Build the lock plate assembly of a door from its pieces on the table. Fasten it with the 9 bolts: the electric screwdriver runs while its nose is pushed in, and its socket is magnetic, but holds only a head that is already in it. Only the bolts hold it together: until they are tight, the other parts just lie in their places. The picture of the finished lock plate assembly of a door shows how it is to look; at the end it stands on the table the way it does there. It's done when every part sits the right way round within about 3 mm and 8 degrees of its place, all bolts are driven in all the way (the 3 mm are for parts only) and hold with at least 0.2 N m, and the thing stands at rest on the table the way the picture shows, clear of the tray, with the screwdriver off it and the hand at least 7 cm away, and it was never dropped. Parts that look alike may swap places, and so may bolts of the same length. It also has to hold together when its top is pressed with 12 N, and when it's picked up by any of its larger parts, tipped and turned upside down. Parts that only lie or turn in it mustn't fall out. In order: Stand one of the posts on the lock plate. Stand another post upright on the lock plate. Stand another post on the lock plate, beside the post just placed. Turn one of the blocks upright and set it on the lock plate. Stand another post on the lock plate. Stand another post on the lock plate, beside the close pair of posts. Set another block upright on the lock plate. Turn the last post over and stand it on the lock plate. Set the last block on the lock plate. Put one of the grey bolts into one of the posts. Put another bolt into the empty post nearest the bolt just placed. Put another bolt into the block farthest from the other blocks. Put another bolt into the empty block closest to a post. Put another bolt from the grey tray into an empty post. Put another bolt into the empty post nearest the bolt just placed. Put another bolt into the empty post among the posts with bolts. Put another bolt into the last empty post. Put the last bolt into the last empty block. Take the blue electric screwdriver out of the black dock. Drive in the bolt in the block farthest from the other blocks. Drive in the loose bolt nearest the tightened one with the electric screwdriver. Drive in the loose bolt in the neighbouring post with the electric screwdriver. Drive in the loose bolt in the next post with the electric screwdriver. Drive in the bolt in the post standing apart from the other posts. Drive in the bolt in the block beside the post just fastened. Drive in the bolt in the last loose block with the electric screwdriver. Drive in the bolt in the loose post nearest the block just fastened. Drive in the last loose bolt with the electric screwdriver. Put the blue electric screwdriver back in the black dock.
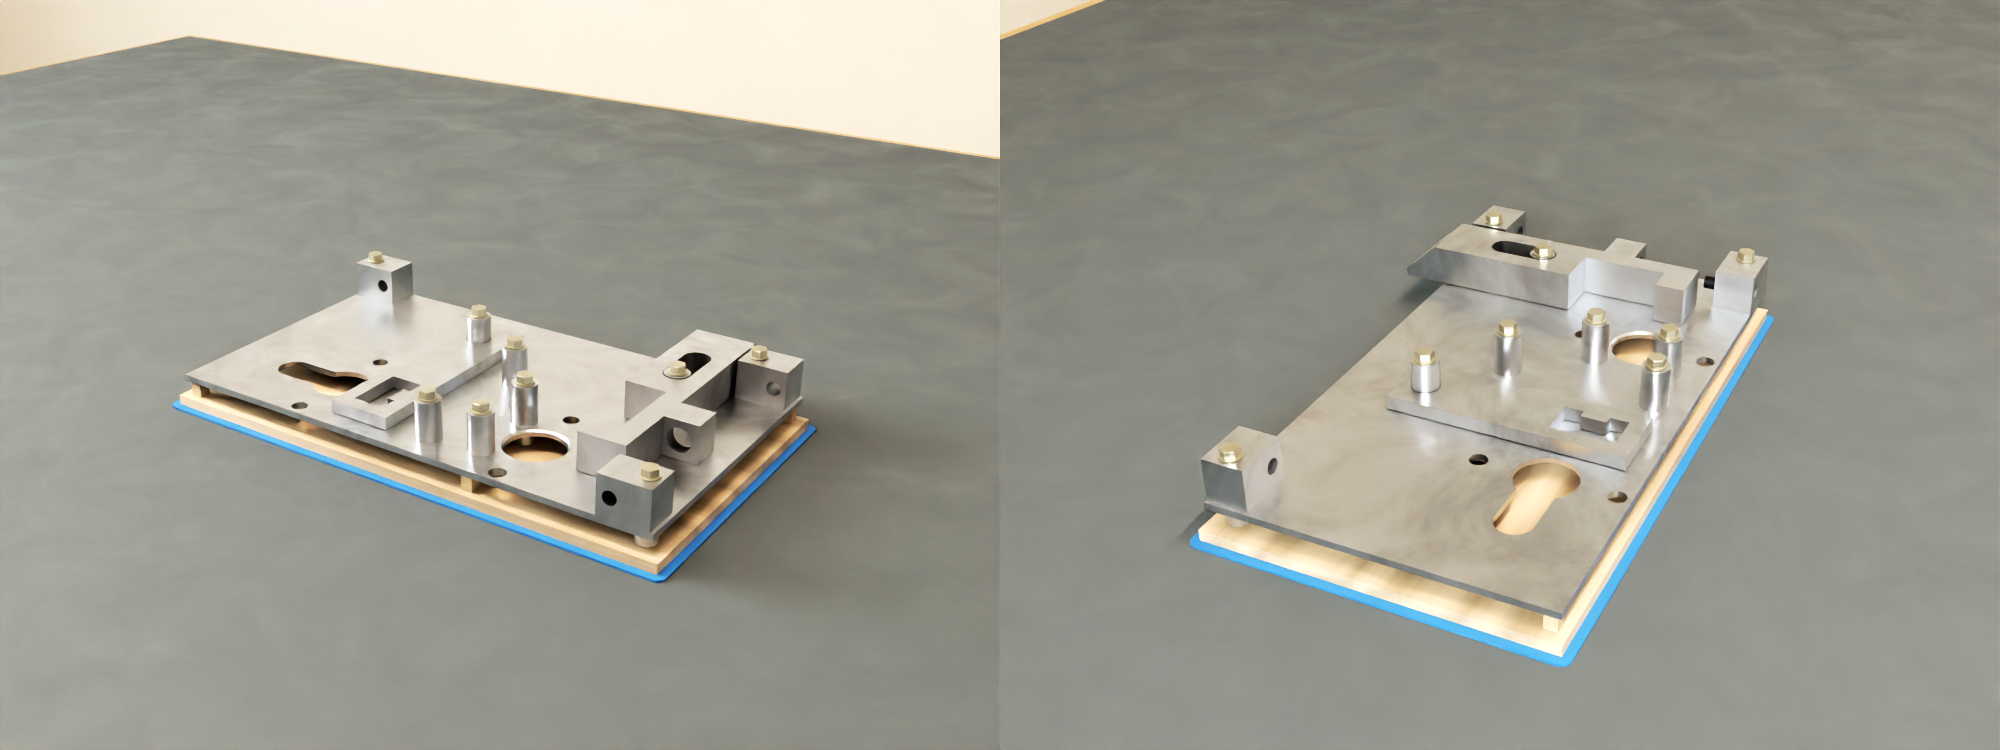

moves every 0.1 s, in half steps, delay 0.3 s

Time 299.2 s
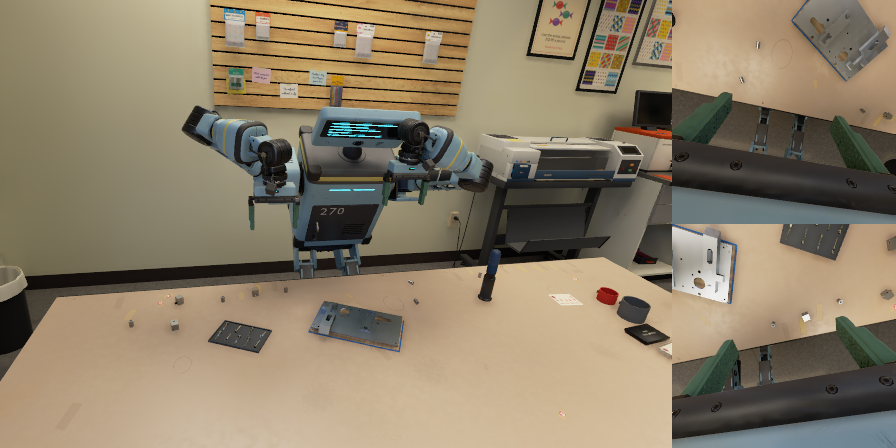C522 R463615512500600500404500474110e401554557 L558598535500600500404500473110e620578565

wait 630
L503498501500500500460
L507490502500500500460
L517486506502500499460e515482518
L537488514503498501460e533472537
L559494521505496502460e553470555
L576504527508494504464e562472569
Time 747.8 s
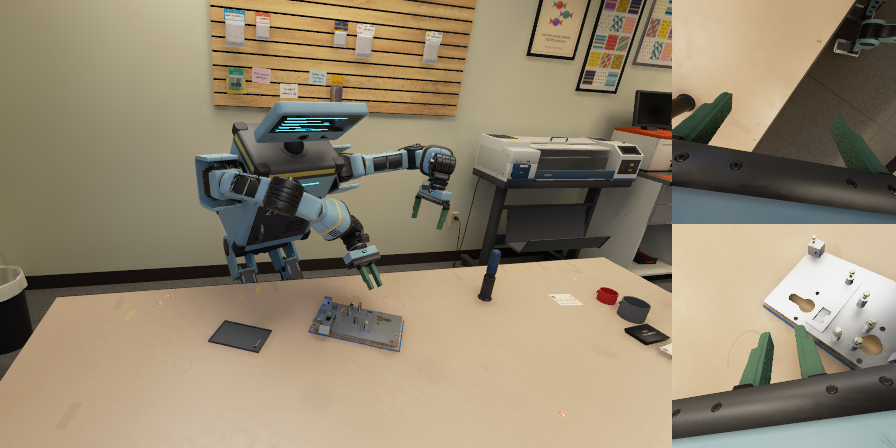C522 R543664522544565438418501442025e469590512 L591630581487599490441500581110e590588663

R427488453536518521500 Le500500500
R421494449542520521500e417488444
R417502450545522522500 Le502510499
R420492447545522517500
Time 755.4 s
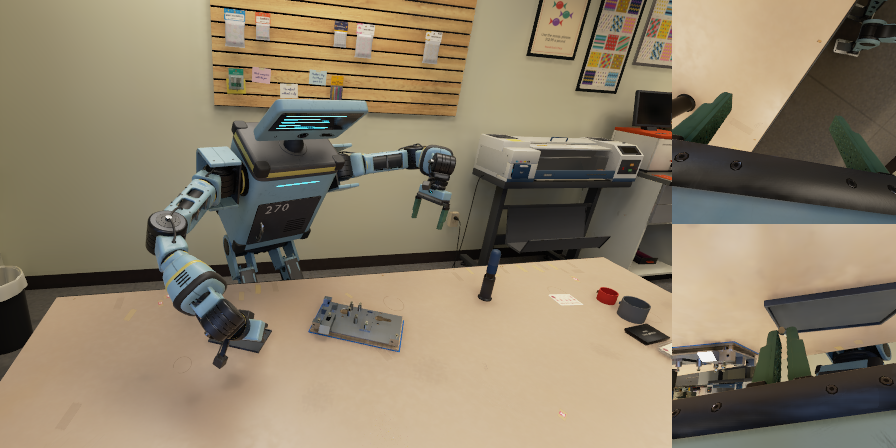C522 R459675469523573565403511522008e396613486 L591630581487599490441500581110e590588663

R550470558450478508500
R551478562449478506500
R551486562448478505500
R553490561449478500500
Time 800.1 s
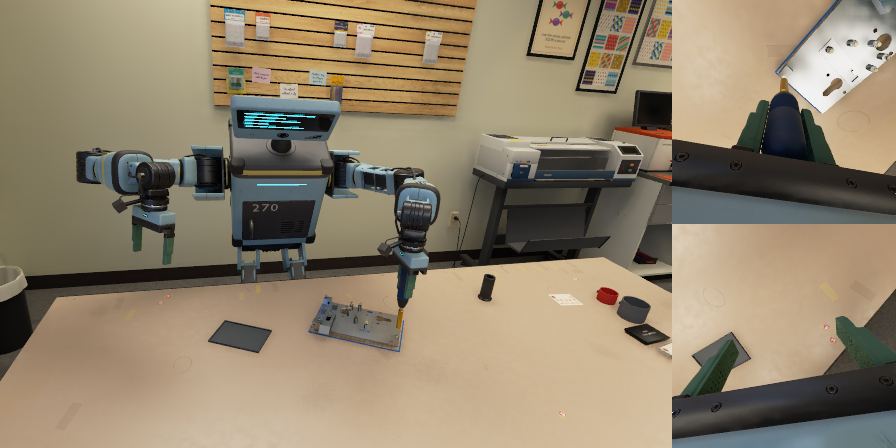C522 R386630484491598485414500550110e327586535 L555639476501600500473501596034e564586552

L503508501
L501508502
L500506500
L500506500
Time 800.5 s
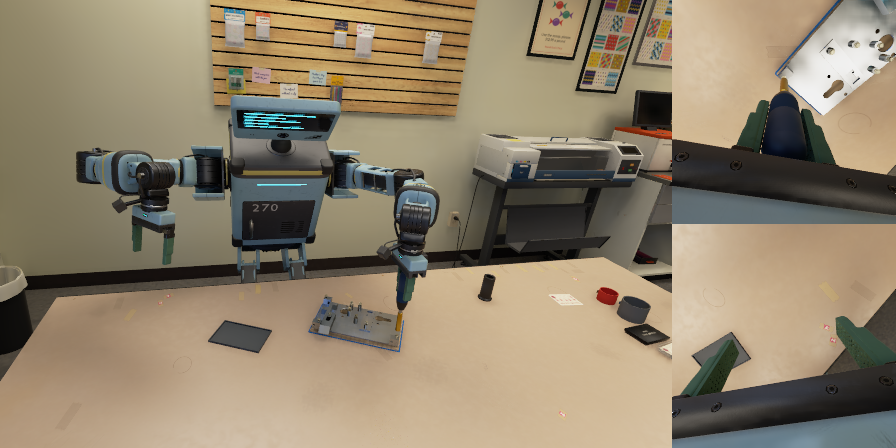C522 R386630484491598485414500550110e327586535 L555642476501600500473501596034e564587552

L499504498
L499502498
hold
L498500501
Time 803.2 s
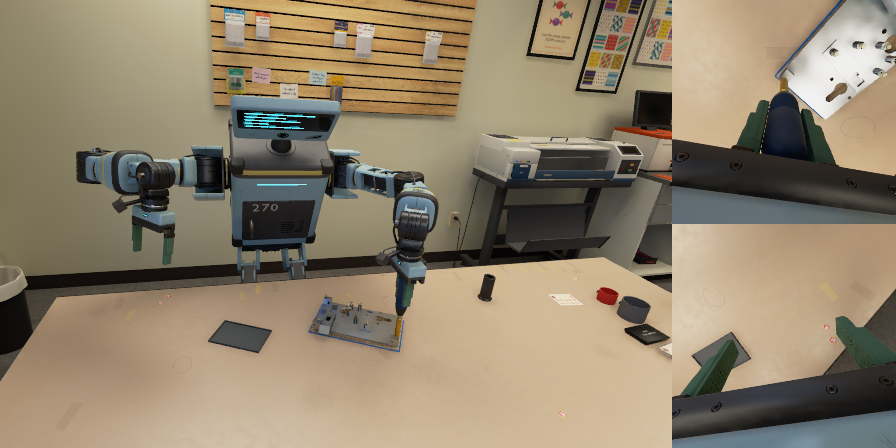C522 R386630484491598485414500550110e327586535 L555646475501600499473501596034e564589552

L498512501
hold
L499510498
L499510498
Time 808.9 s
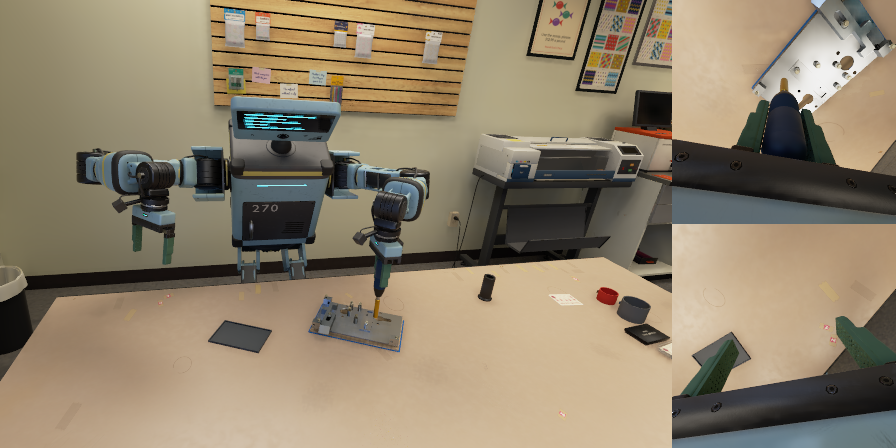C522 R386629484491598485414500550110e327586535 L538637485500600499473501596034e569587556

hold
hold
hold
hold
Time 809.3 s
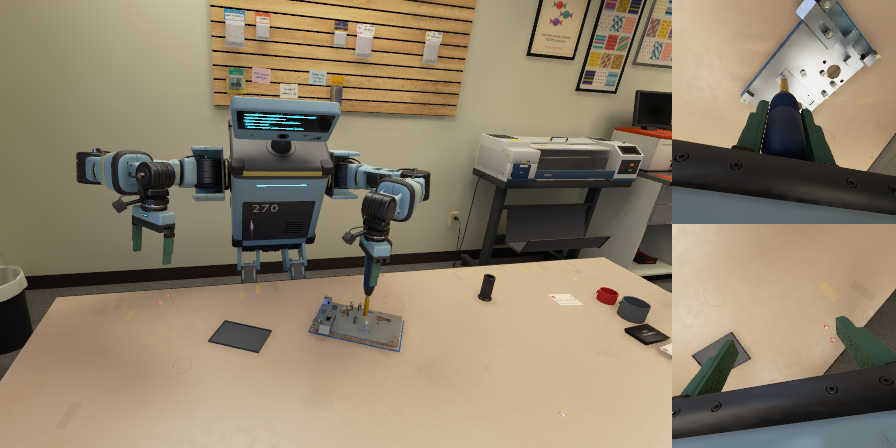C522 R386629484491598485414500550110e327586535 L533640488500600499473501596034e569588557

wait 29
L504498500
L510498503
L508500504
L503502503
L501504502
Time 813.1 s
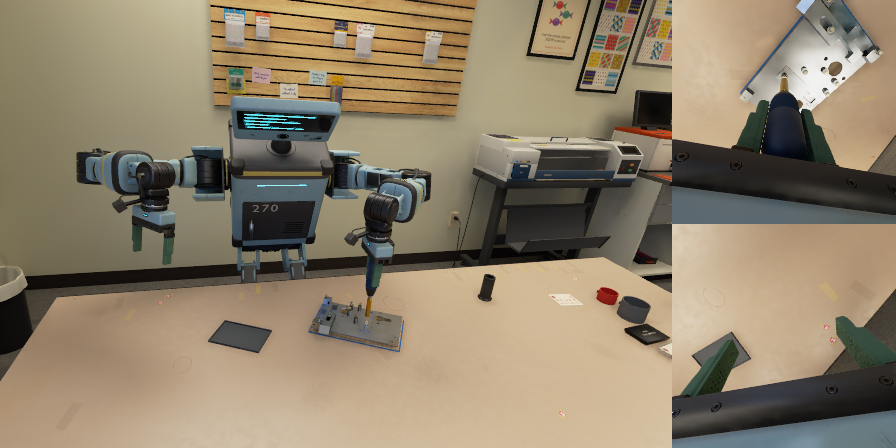C522 R386630484491598485414500550110e327586535 L535640489500600499473501596034e571589557

L498508501
L498506501
L500504500
hold
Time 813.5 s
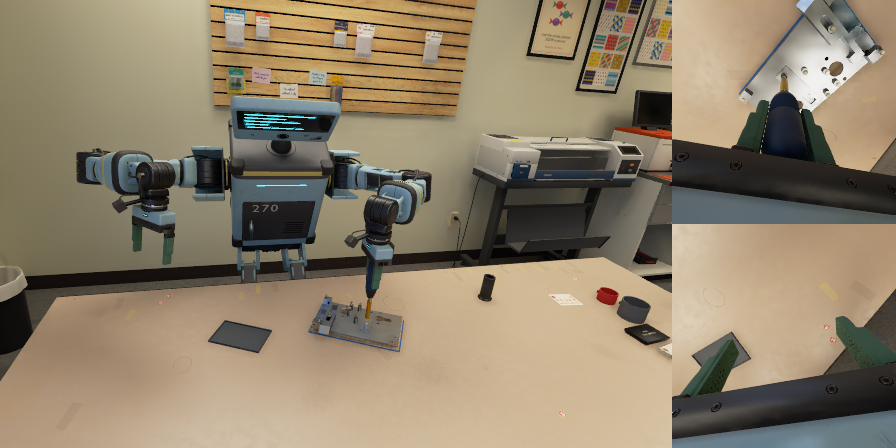C522 R386630484491598485414500550110e327586535 L535642489500600499473501596034e571589558

L502502499
hold
hold
hold
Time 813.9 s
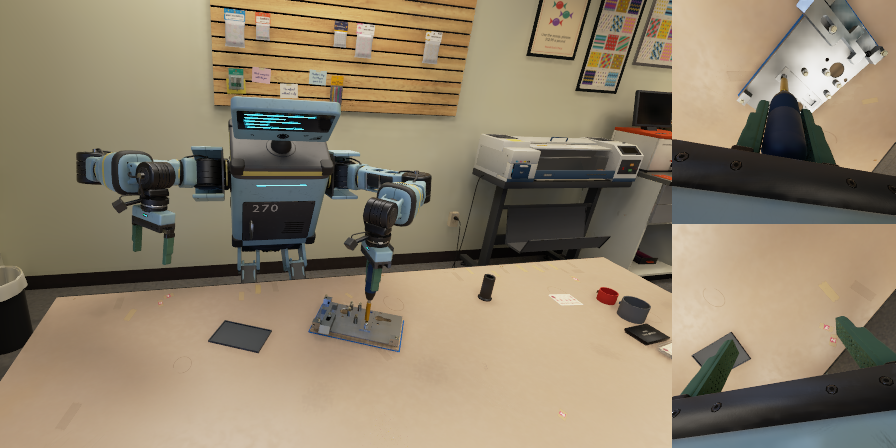C522 R386630484491598485414500550110e327586535 L535644489500600499473501596034e571590557

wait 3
L500500500
L500502500
L500502500
L500502500
hold
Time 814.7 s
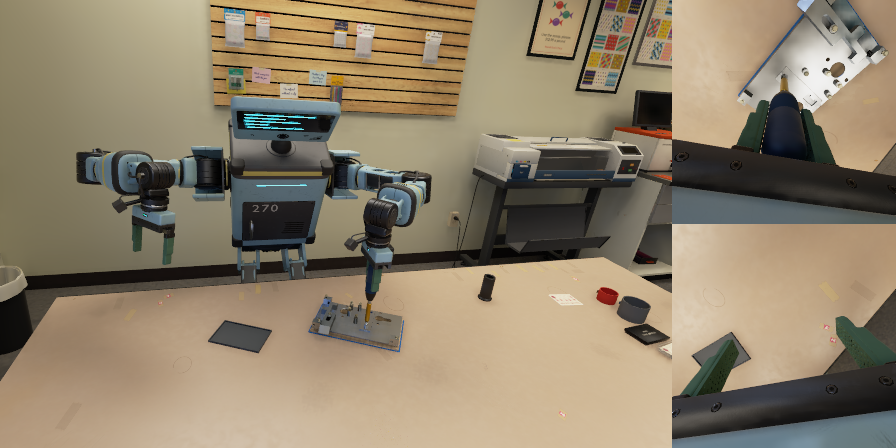C522 R386630484491598485414500550110e327586535 L535644489500600499473501596034e571590557

L500502500
L500498500
hold
hold
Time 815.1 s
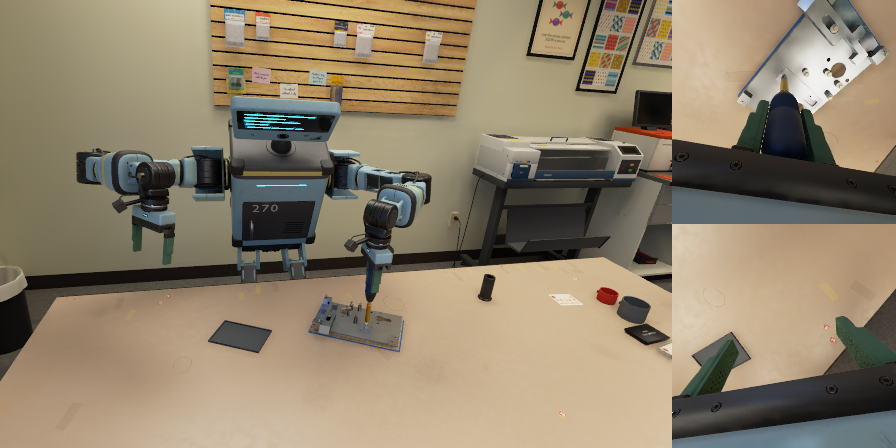C522 R386630484491598485414500550110e327586535 L535645489500600499473501596034e571591557

hold
hold
hold
hold
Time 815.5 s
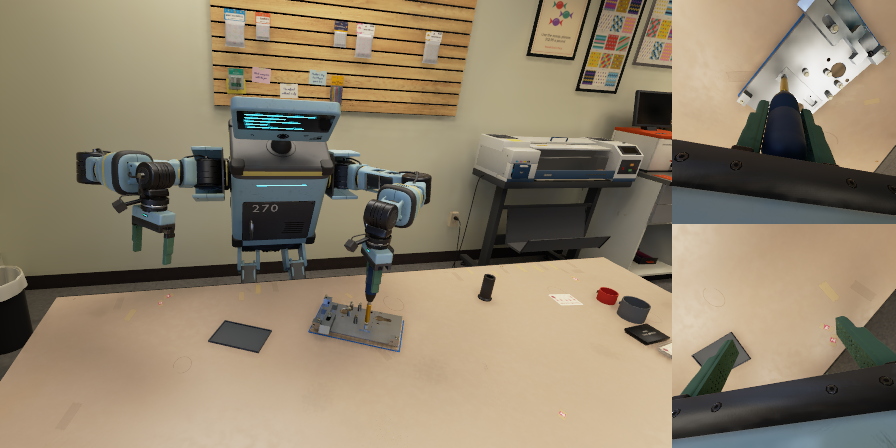C522 R386630484491598485414500550110e327586535 L535645489500600499473501596034e571591557

L500496500
L500494500
L500494500
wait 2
L500500500
L500502500
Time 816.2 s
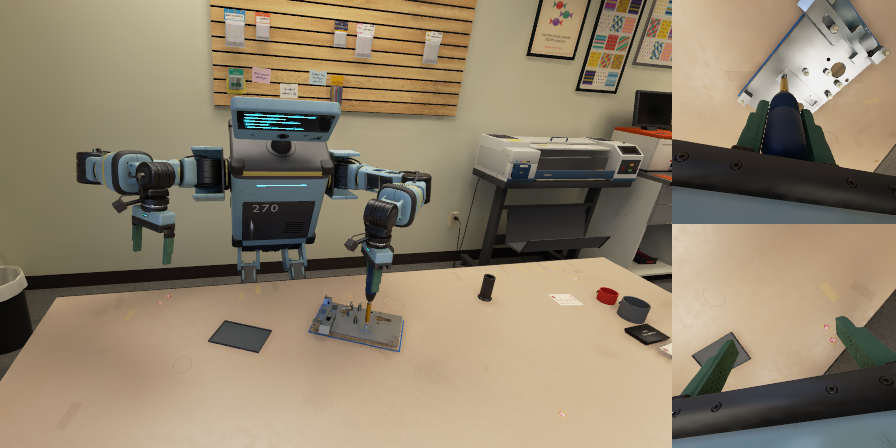C522 R386630484491598485414500550110e327586535 L535644489500600499473501596034e571591557

L500504500
L499504498
L500498500
hold
hold
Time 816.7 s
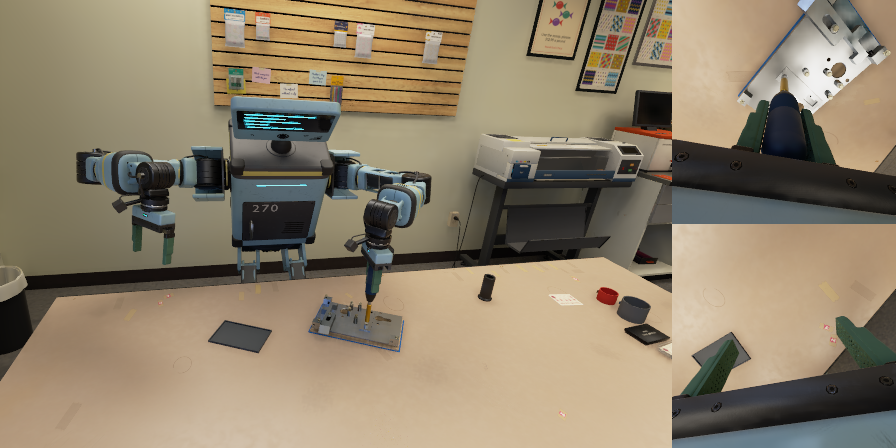C522 R386630484491598485414500550110e327586535 L535645489500600499473501596034e571591557

hold
hold
hold
hold
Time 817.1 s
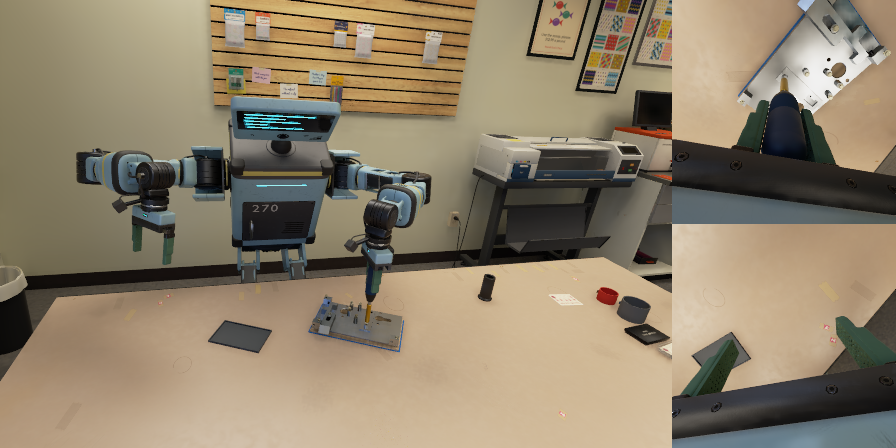C522 R386630484491598485414500550110e327586535 L535645489500600499473501596034e571591557

hold
L498496501
L498492501
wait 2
L500502500
hold
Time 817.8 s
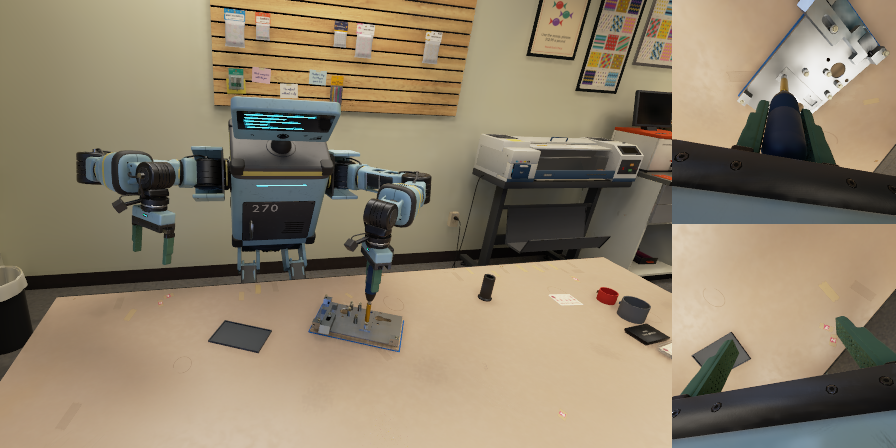C522 R386630484491598485414500550110e327586535 L535644489500600499473501596034e571591557

L500502500
L500502500
hold
L500498500
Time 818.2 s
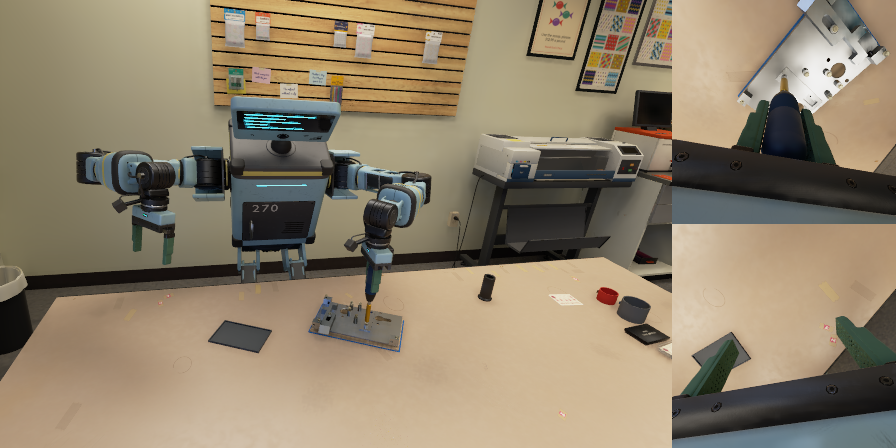C522 R386630484491598485414500550110e327586535 L535645489500600499473501596034e571591557

hold
hold
hold
hold
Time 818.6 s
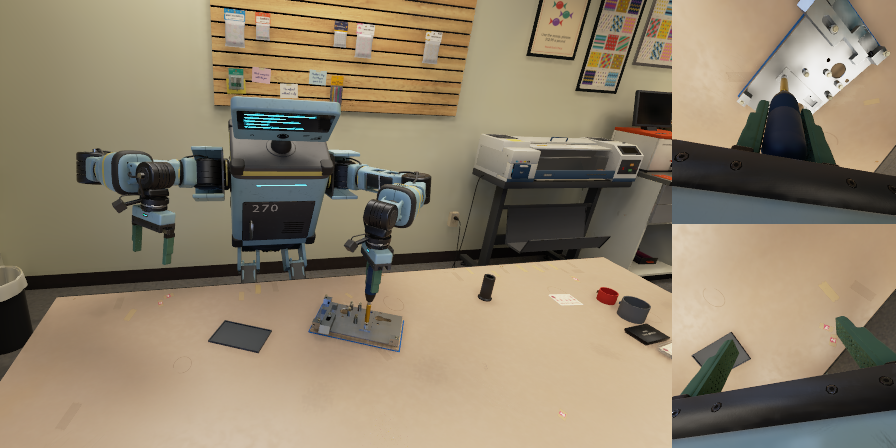C522 R386630484491598485414500550110e327586535 L535645489500600499473501596034e571591557

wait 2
L500500500
L500504500
L501510502
L501514502
L501512502
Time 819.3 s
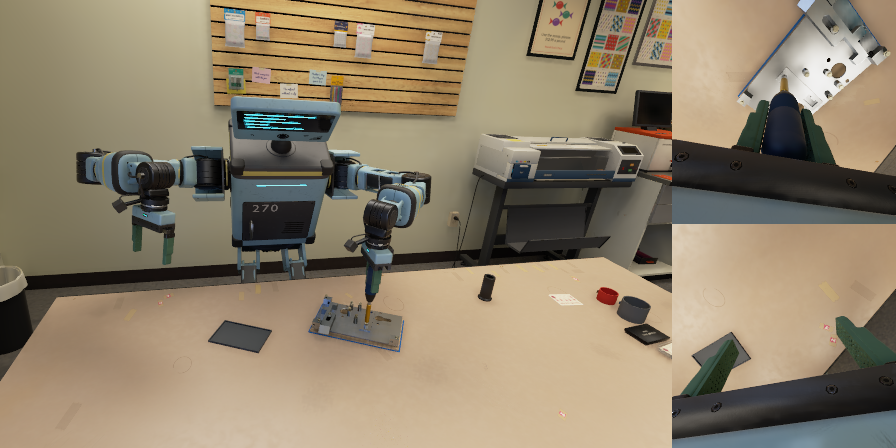C522 R386630484491598485414500550110e327586535 L535645488500600499473501596034e571591557

L501510502
hold
L500512500
L500510500
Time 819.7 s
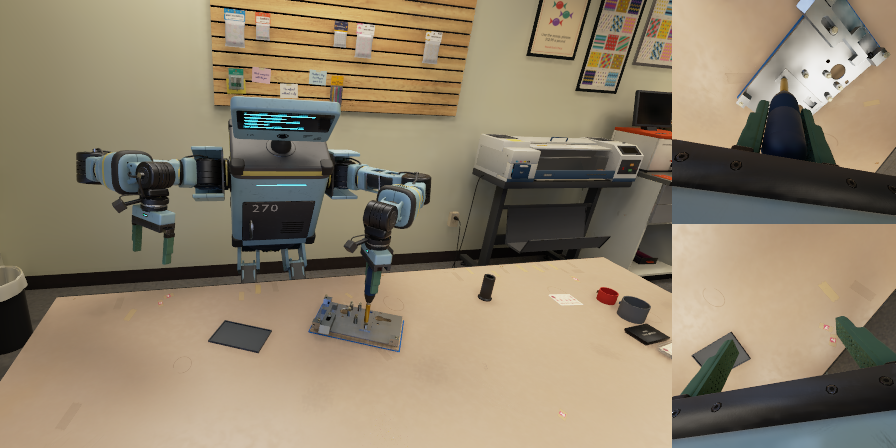C522 R386629484491598485414500550110e327586535 L535646489499600499474501596034e571591557

hold
L501512502
hold
hold
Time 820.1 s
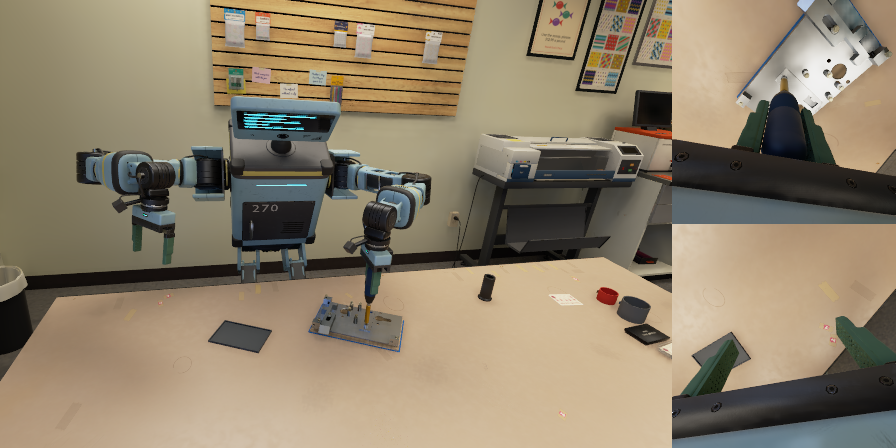C522 R386629484491598485414500550110e327586535 L535646489500600499473501596034e571592557

L500510500
hold
hold
hold
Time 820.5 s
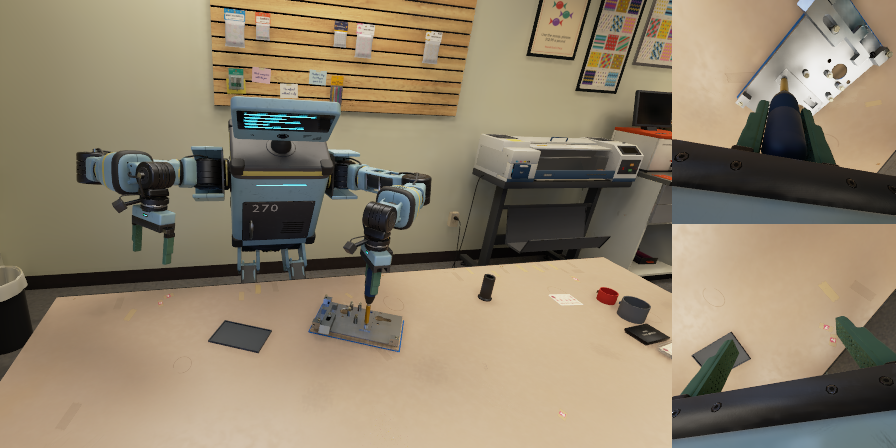C522 R386629484491598485414500550110e327586535 L535647489500600498473502596034e571592558

Le502538499
hold
L503512501
L501512502
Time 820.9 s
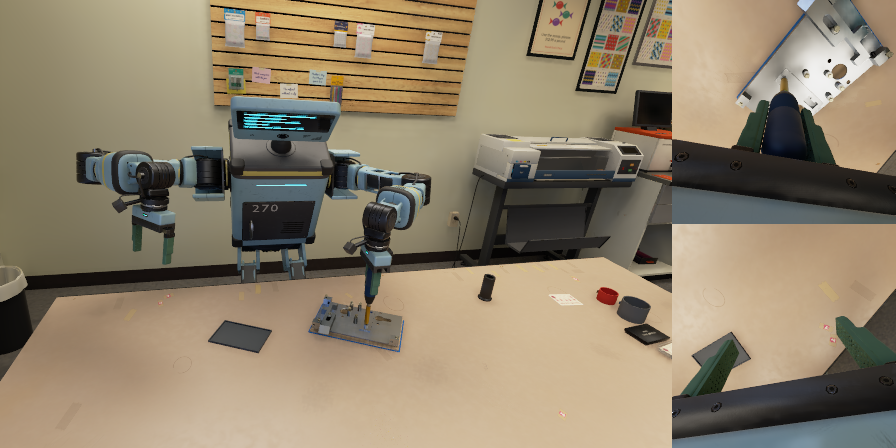C522 R386629484491598485414500550110e327586535 L535647489500600499473501596034e571592557

L500512500
L500512500
hold
L501512502
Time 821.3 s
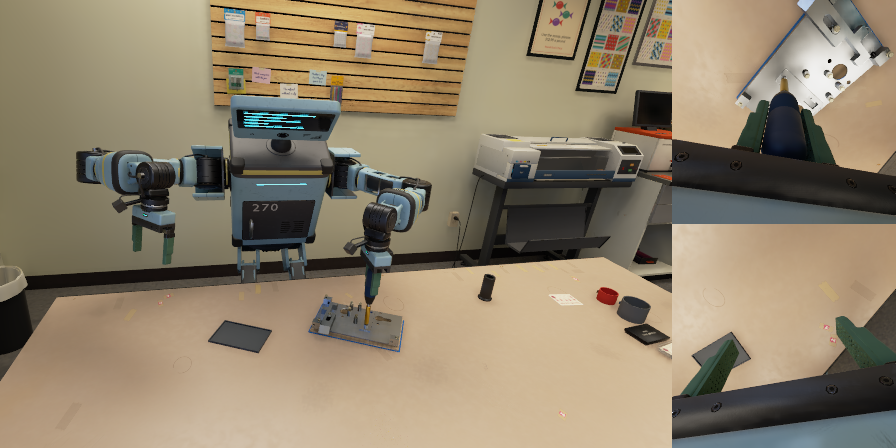C522 R386630484491598485414500550110e327586535 L535647489500600498473502596034e571596557

L501512502
hold
L500512500
L500514500
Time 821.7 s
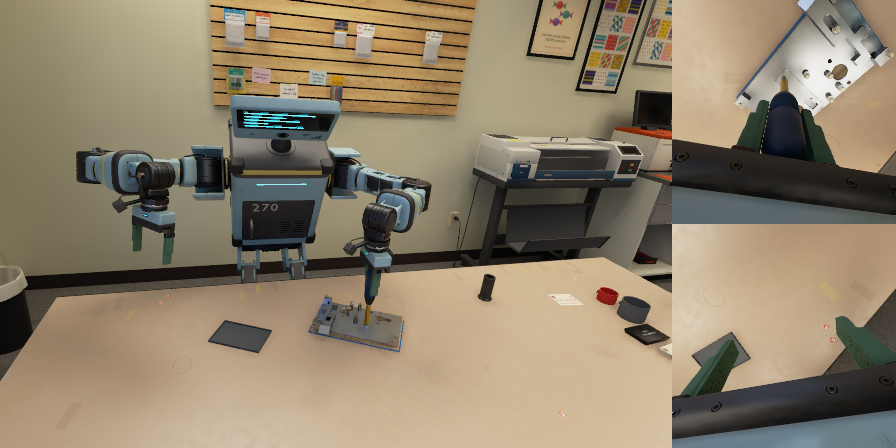C522 R386629484491598485414500550110e327586535 L535647489500600499473501596034e571596557

hold
L501512502
L501512502
hold
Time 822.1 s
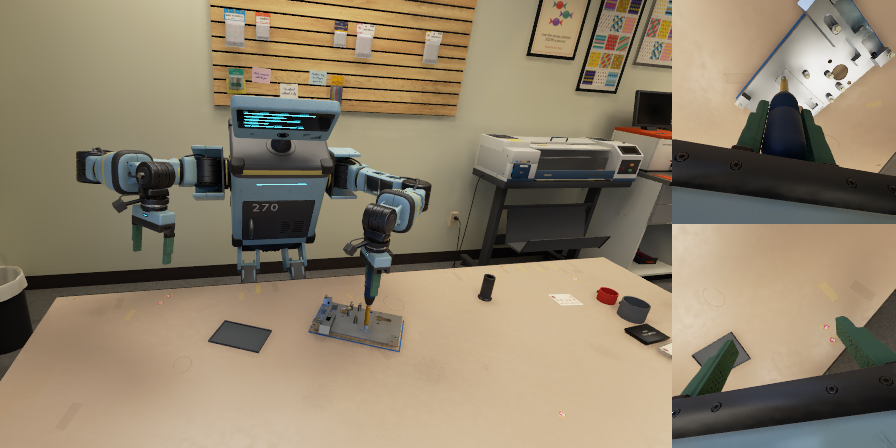C522 R386629484491598485414500550110e327586535 L535648489500600499473501596034e571597557

hold
L501514502
hold
hold
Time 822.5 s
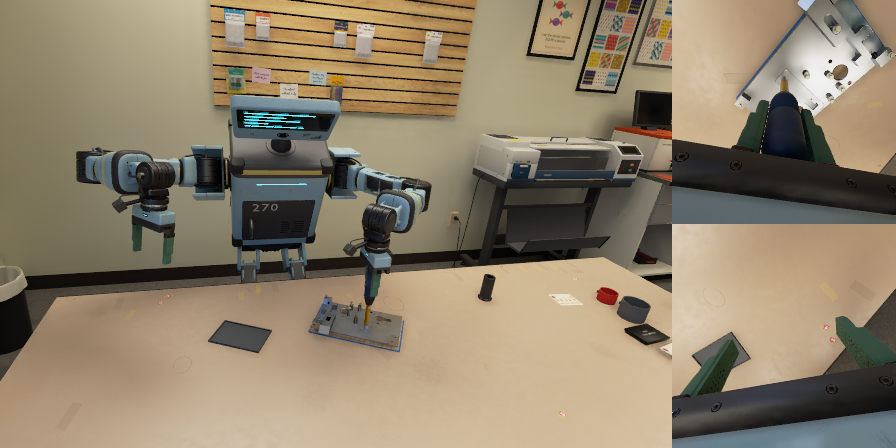C522 R386629484491598485414500550110e327586535 L535648489500600498473502596034e571597557

hold
L501514502
hold
hold
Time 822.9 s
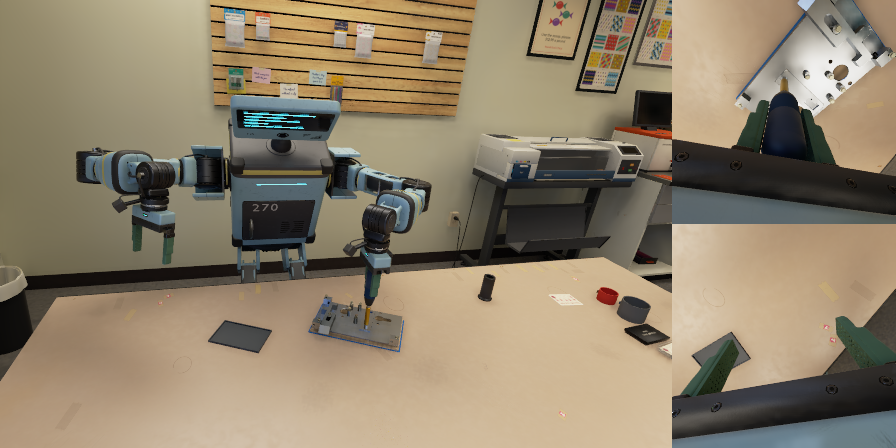C522 R386629484491598485414500550110e327586535 L535648489500600498473502596034e571597557

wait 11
L503506501
L503496501
L498478505503502501500
L490458512502506499500
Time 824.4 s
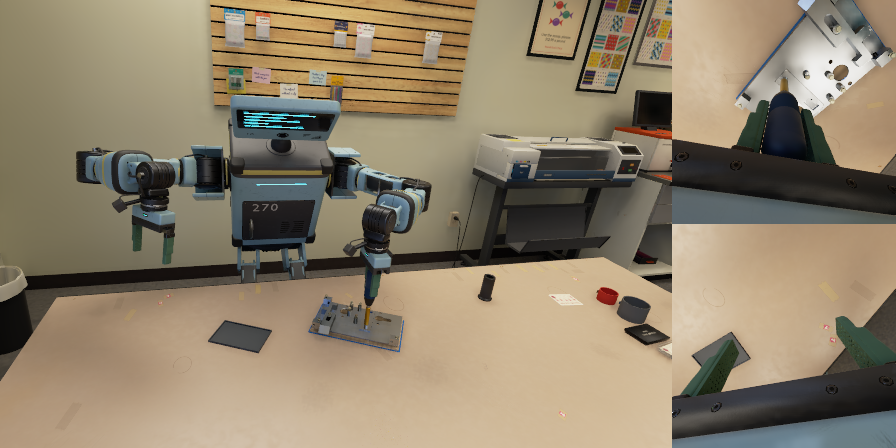C522 R386629484491598485414500550110e327586535 L535648489500600498473502596034e571597557

L475446524503516501500
L463460533501524502500
L466484528500522500500
L477502517500514500500
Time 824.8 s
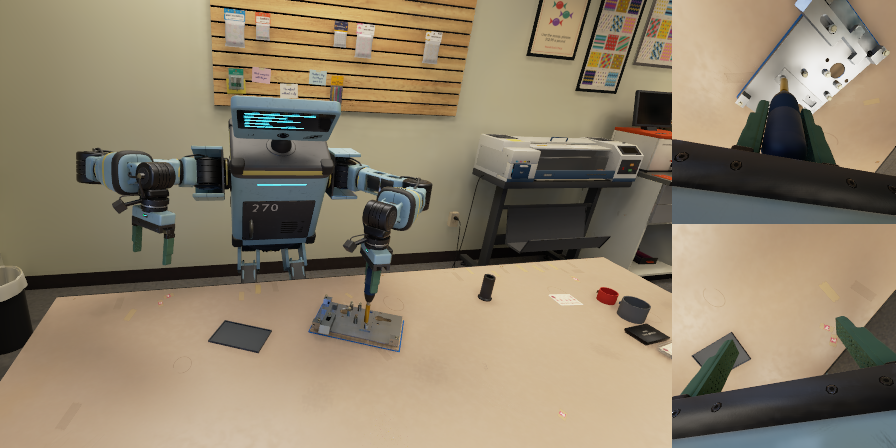C522 R386630484491598485414500550110e327586535 L534644490500600499475501597034e571595557

L486506509
L495504504500502500500
hold
hold
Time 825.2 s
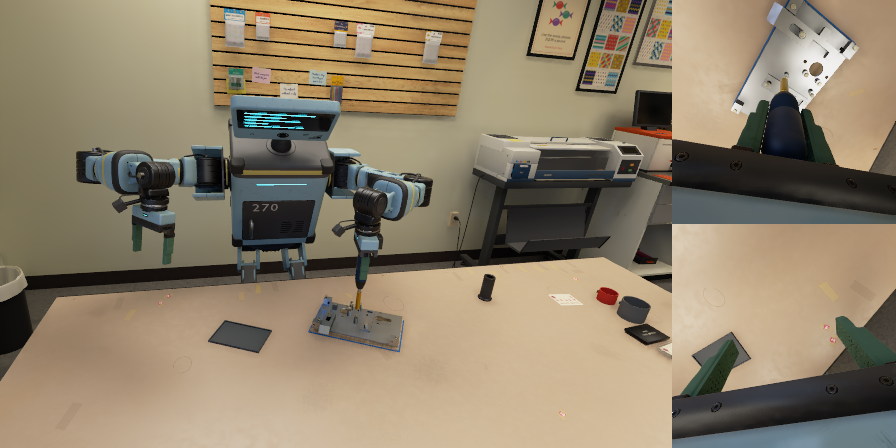C522 R386629484491598485414500550110e327586535 L527639495499600499490501599034e572593558

L500498500
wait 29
L504498500
L507498502
L507502502
L503504501
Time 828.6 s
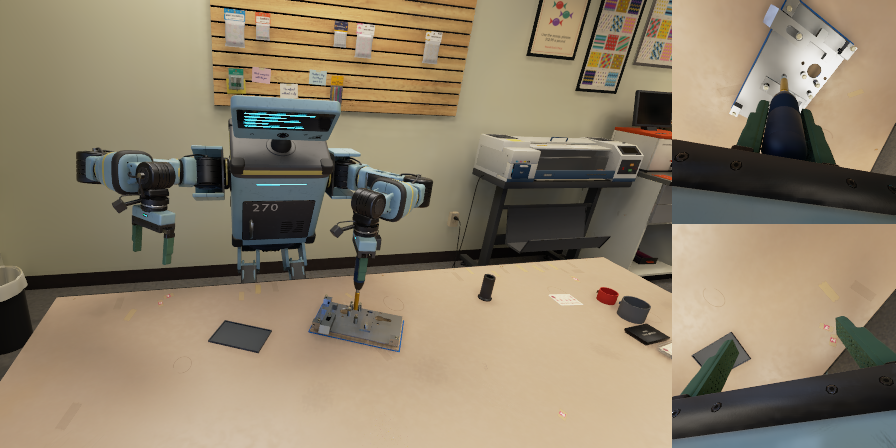C522 R386630484491598485414500550110e327586535 L527640496499600499491501600034e572593558

L500506500
L500508500
L500508500
L500506500
